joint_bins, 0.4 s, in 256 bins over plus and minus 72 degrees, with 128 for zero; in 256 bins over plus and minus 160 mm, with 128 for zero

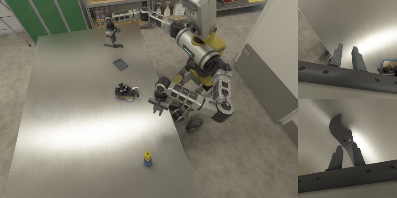R joints 92 75 -98 54 -86 87 26, 407 -620 818, -2 2 -100, 73 68 0, 24. L joints 101 49 -87 104 -91 99 -92, 462 231 932, 15 10 -98, 56 -83 0, 23. Torso joints 292. Base. Camera 715 603 1743, -26 -49 -83, -88 48 0

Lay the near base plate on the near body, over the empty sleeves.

126 128 128 127 128 124 127 55 128 128 128 128 128 128 128 54 128 128 128 128
